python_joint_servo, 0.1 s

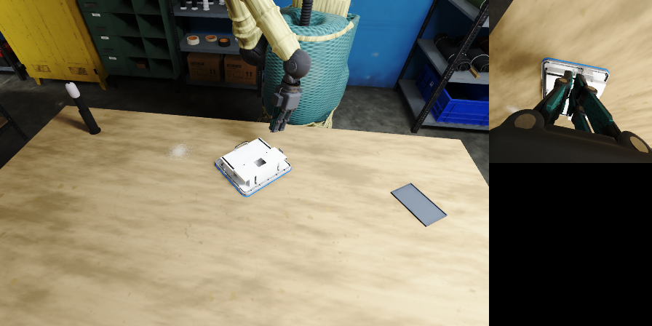R joints 152 6 56 122 -49 -55 -67, 496 102 130, 19 -11 -98, 49 87 0, 6. Torso joints 394. Base. Camera 1216 382 750, -59 -34 -73, -50 87 -1
arm.servo_j([2.660, 0.104, 0.976, 2.137, -0.854, -0.963, -1.164])
arm.gripper.move(0.006)
torso.move(0.394)
base.move(0.000, 0.000, 0.000)

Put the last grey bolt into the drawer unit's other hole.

arm.servo_j([2.663, 0.104, 0.988, 2.149, -0.862, -0.950, -1.212])
arm.gripper.move(0.000)
torso.move(0.395)
base.move(0.000, 0.000, 0.001)
